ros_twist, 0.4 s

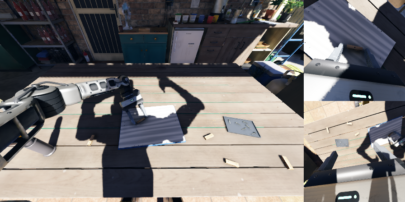R 281 -290 436, 0 0 -100, 0 100 0, 110. L 419 71 26, -56 -42 -72, -60 80 0, 64. Base. Head 1 47. Camera 120 1 485, 68 1 -73, 2 -100 0

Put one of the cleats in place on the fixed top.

right_twist: {linear: {x: 0.000, y: 0.000, z: 0.000}, angular: {x: 0.00, y: 0.00, z: 0.00}}
right_gripper: {position: 0.110}
left_twist: {linear: {x: -0.016, y: -0.011, z: 0.025}, angular: {x: 0.36, y: -0.47, z: 0.00}}
left_gripper: {position: 0.064}
cmd_vel: {linear: {x: 0.000, y: 0.000}, angular: {z: 0.000}}
head: {pan: 0.00, tilt: 0.00}
